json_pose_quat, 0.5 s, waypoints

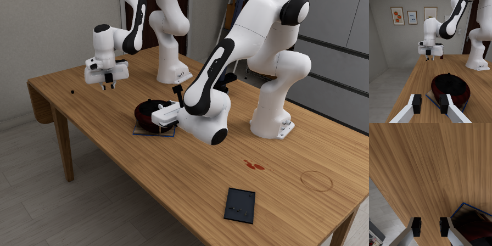R 532 -230 140, -1 0 -100, -95 31 1, 28. L 530 205 229, 0 -100 -1, -100 0 0, 27. Camera 1236 1090 859, -57 -63 -53, -75 66 3
{"right": {"position": [0.532, -0.230, 0.140], "rotation": [0.004, 0.586, -0.811, -0.001], "gripper": 0.028}, "left": {"position": [0.530, 0.205, 0.229], "rotation": [0.497, 0.503, -0.502, 0.498], "gripper": 0.027}}

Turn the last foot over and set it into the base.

{"right": {"position": [0.556, -0.366, 0.122], "rotation": [0.002, 0.325, -0.946, 0.005]}}
